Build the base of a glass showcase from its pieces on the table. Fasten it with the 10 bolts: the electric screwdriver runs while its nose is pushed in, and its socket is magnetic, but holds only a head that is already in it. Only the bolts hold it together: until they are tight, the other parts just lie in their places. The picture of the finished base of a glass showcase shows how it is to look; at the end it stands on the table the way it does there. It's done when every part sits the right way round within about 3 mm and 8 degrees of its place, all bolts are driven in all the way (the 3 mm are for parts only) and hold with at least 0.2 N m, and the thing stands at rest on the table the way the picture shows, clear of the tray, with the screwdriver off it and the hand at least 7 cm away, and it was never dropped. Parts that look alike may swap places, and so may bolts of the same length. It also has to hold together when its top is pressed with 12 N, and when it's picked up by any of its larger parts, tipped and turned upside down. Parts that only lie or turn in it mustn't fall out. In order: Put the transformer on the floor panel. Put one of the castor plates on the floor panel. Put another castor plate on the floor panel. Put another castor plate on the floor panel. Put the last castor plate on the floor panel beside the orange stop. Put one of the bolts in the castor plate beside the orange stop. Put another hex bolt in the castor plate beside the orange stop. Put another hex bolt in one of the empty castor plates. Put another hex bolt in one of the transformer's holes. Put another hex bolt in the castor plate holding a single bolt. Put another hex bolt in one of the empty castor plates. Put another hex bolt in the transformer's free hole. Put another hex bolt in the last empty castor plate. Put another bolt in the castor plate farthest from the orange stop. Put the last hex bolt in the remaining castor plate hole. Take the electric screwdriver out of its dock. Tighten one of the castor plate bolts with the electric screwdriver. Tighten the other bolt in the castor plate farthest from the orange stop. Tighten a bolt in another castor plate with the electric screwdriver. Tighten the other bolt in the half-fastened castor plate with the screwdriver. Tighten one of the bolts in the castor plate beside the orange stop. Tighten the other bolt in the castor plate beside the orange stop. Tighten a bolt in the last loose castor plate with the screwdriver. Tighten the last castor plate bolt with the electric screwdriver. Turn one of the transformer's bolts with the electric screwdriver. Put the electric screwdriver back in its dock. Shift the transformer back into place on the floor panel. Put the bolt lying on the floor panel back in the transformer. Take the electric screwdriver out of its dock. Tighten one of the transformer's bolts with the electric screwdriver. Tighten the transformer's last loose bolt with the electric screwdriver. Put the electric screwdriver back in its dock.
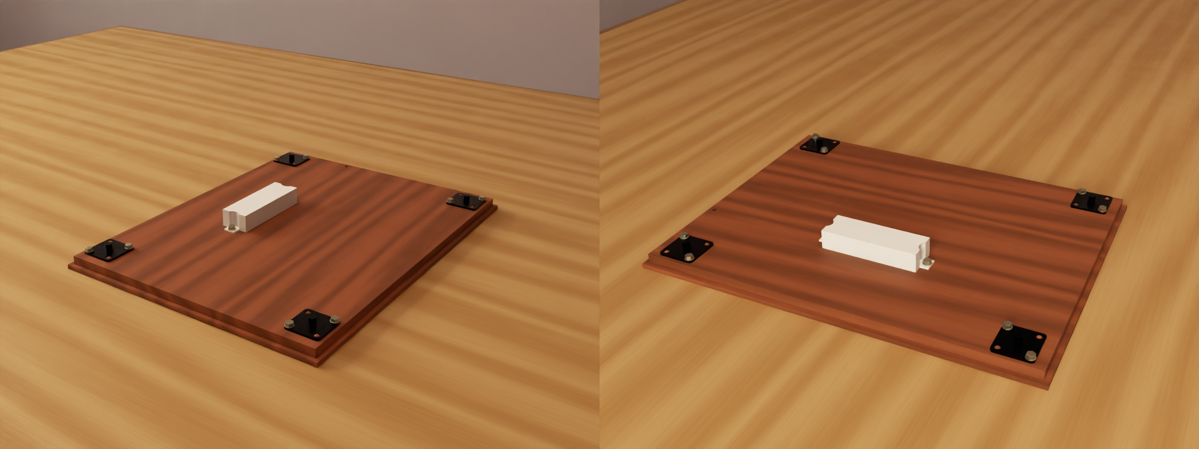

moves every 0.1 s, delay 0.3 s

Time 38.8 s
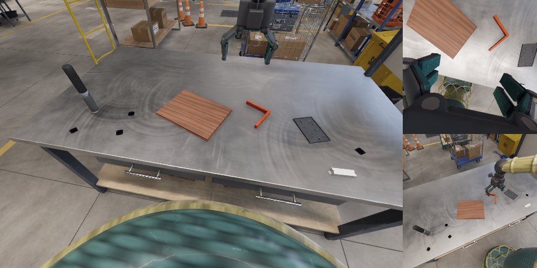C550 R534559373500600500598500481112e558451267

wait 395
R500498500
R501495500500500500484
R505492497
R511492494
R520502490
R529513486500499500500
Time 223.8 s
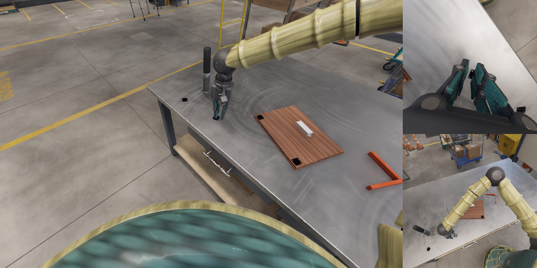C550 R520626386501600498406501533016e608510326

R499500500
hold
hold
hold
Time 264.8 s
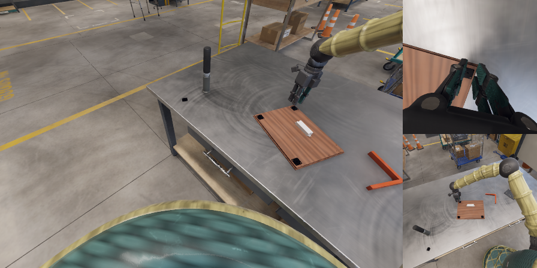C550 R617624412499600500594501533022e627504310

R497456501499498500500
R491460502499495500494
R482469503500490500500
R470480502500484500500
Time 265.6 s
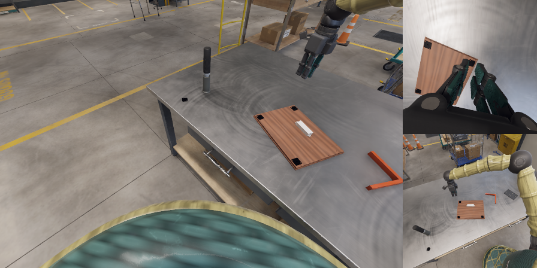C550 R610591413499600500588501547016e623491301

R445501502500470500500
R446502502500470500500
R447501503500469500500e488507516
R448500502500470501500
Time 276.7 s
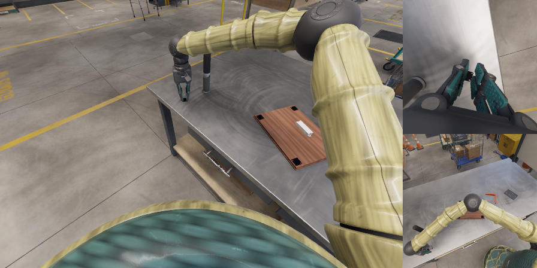C550 R480628421500600499401500486016e567533348

R500513504
R500514501
R500512500
R500508500
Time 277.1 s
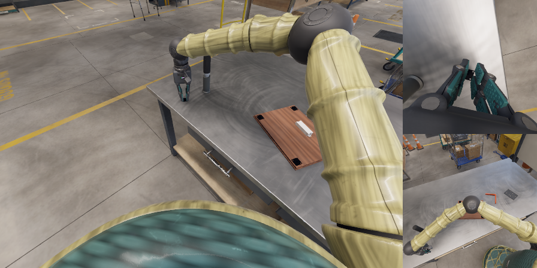C550 R479632424500600499401500486016e566535349

R500505500
hold
hold
R500500499500500500490
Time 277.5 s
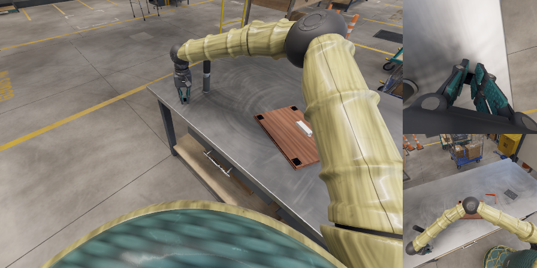C550 R479636424500600499401500486016e565538350

hold
hold
hold
hold
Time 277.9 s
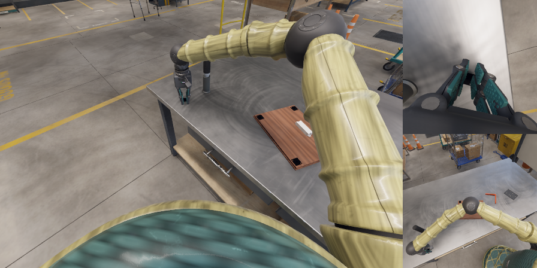C550 R479637424500600499401500486009e565538350

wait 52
R500497500
R500492500
R499479500
R499468499e504486495
R500459499
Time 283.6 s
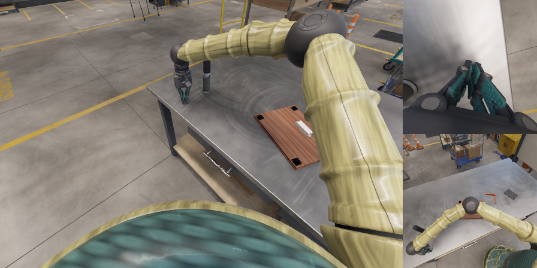C550 R479636424500600499401500486005e565538350

R501456500
R500455501
R500457500e502483493
R502458499500501500500
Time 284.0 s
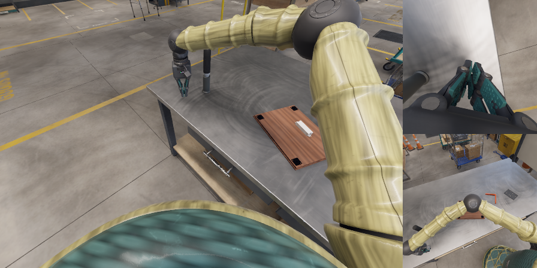C550 R479621424500600499401500486005e566532348

R505459497500503500500
R510464493500507500500
R518473488499511500500
R529486484499516500500e529481487
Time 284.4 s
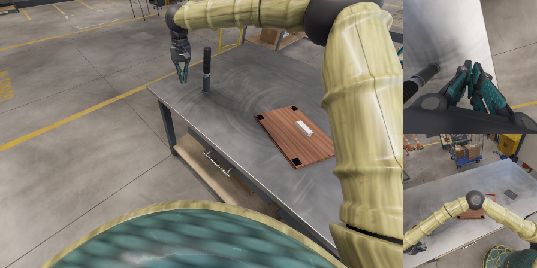C550 R480603423500600500401500488005e567523344

R536495480500521500500
R540500479500523500500
R542500478499524500500e537482479
R543500477499525500500
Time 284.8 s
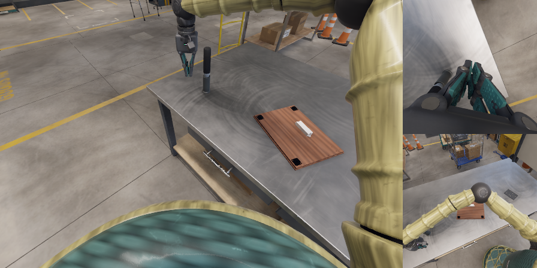C550 R490594418500600500400500507005e575514339

R544500477499525500500
R543499477500525500500e534483475
R543499478500524500500
R544500479499524500500
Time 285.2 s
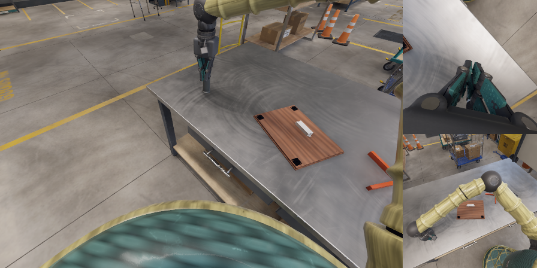C550 R508594408500600500410500543005e590505330

R544499480499524499500
R544499480499525499500e527486472
R545500479499525500500
R546501480499524500500
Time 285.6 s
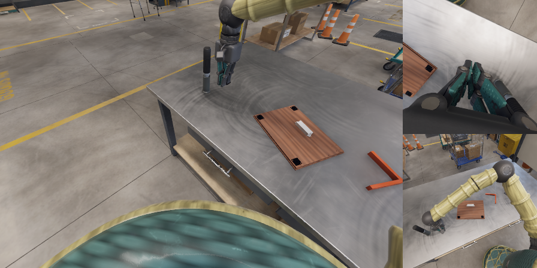C550 R527593399499600500431499572005e605497318

R545500481499524499500
R544498482500524499500e523490470
R544498481500524499500
R547499480500525500500
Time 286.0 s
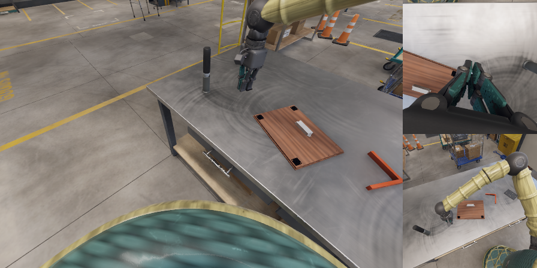C550 R547594390499600499463500593005e617491306

R547499481499524500500
R547499481499524499500e521495468
R549500481499525499500
R549501480500525499500
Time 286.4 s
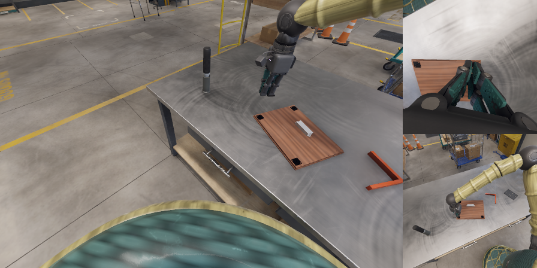C550 R567593381499600500499500600005e627487292

R548500479500524499500
R548498478500524499500e517497466
R549498479499524499500
R550498480499525500500
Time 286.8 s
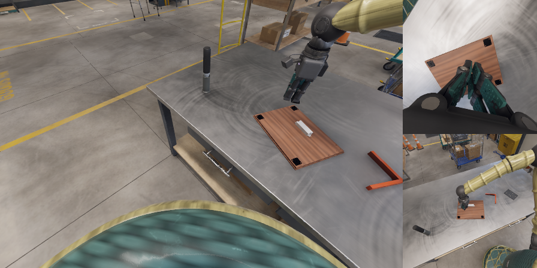C550 R588594373499600500536500593005e636485277

R549498481500525499500
R548498480500524499500e510499470
R548500479499524499500
R548506481499523499500
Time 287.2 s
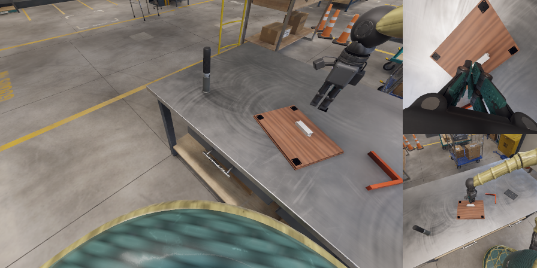C550 R609593364499600500567501574005e643484262

R544513484499521499500e507503483
R534523487500516499500
R524533491500511499500
R513539496499506499500e505508513
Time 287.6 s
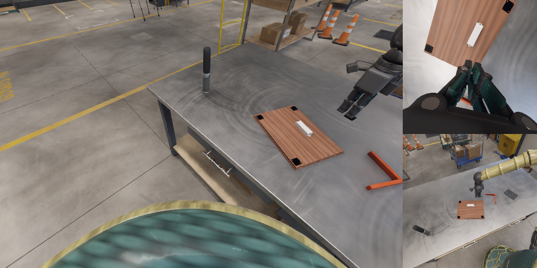C550 R630595355499600500589501546005e647484250

R504541499
R500541499500500499500
R499540498e504511519
R499535499
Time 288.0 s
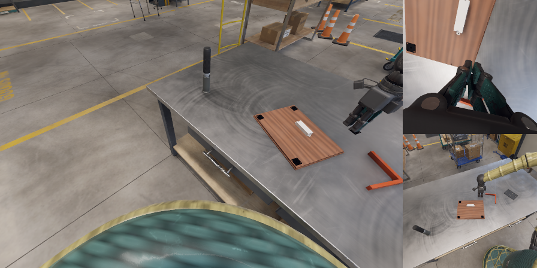C550 R639610352499600499594501533005e651488249

R500528500
R500517500
R499507500
R499501500
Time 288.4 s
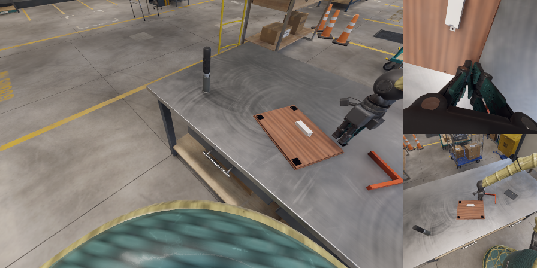C550 R639627351500600499594501533005e652492258

hold
hold
hold
hold
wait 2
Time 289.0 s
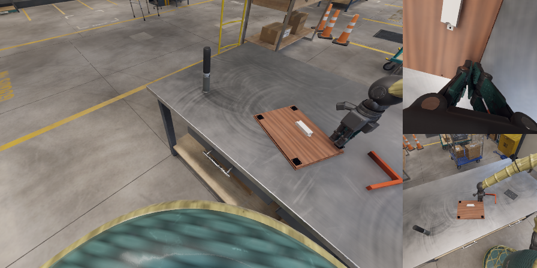C550 R639630351500600500594500533005e652494261

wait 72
R499500500
R499501500
R499503500
R499505499e503503501
R499506499
R499506499
R499505500
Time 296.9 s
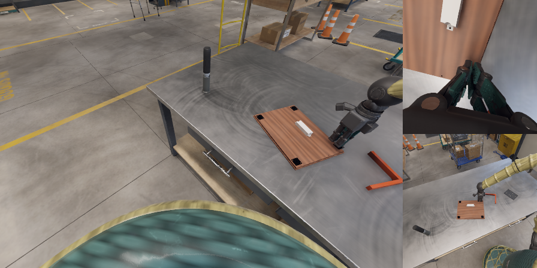C550 R639631351500600500594500533005e652494262

R499504500
hold
R500502499
hold
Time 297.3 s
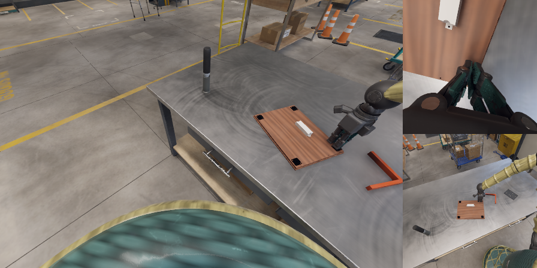C550 R638634351500600500594500533005e653495263

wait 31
R500501500500500500516
hold
hold
R499501499
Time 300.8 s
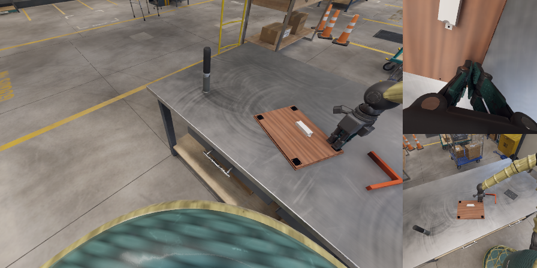C550 R638634351500600500594500533005e653495263

hold
hold
hold
hold
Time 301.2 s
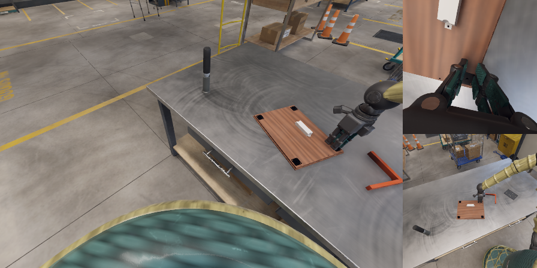C550 R638634351500600500594500533022e653495263

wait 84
R499497500
R499490500e501491500
R500481500e501482500
R499475500e501474501
R499472500e501471501
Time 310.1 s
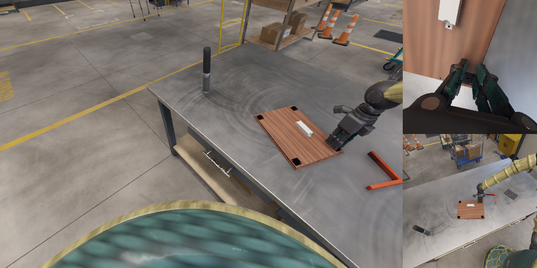C550 R638633351500600500594500533022e653495263

R500469500e501468501
R500469500e503467502
R499472499e505469503
R499476500e506472504
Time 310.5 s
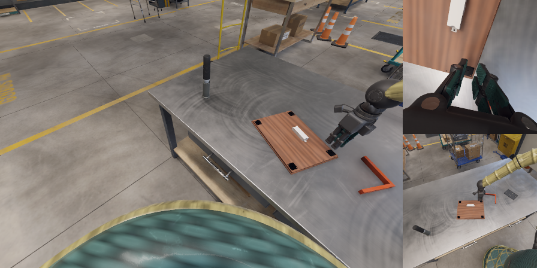C550 R638632351500600500594500533022e653496263

R500483500e506478505
R500491500e506487505
hold
hold
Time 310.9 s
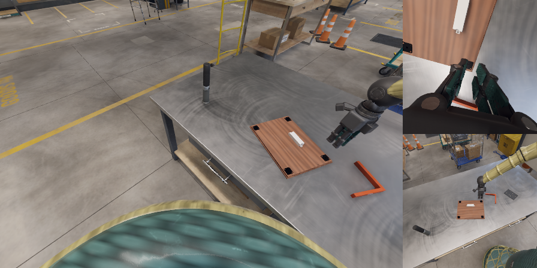C550 R638631351500600500594500533022e652494262

hold
hold
hold
hold
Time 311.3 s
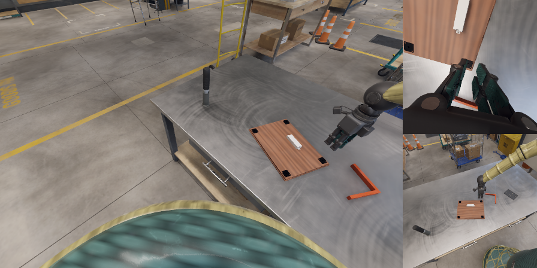C550 R638634351500600500594500533022e653496263

hold
R500499499 B500500497
R504499495500501500500 B500500488
R512500487500503500500 B500500474
R520500477500505500500 B500500460
R524499471500505500500 B500500448
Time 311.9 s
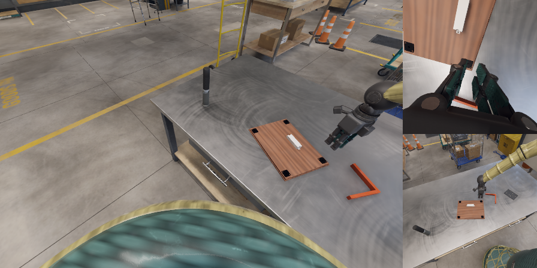C550 R638634351500600500594500533022e653495263

R523499470501505500500e509500469 B500500439
R520499474500505500500 B500500431
R515499479500504500500 B500500428
R510499485500503499500 B500500427
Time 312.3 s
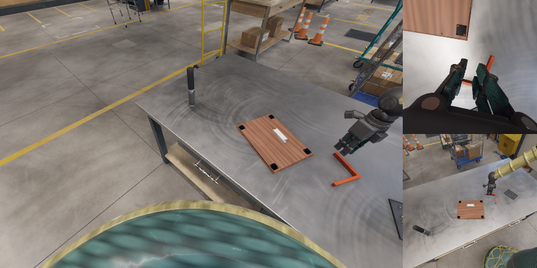C550 R646634343500600499596501527022e655495255

R504499492 B500500429
R499499500499500499500 B500500435
R494499508499499500500 B500500444
R488500516499497500500 B500500454
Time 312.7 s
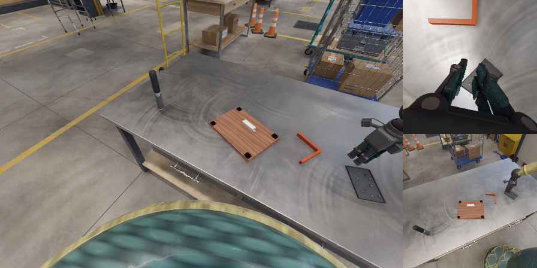C550 R653634333499600501598501521022e658495245

R482500522500496500500 B500500468
R477499528500495499500 B500500483
R473499531500494499500e492502531
R475500529500494500500
